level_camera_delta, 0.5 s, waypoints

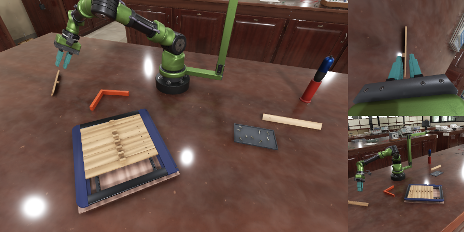R -514 403 810, -46 83 -31, -70 -56 -45, 21. Camera 508, 2 66 75, 100 -2 0

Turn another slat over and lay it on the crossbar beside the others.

R463538538498529506500
